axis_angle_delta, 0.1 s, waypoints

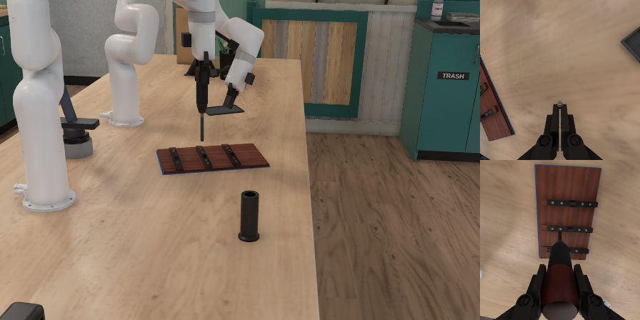R 388 22 257, 0 0 -100, 37 -93 0, 34. L 430 387 81, -29 -41 -87, 19 86 -47, 2. Camera 629 -1479 593, -8 93 -37, 100 9 2

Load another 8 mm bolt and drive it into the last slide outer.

right position: -0.4 1.2 1.8; rotation: 0.00 0.00 -1.00 11.5; gripper: 0.0
left position: 0.4 -5.4 1.0; rotation: -0.08 0.73 0.67 19.3; gripper: 0.0
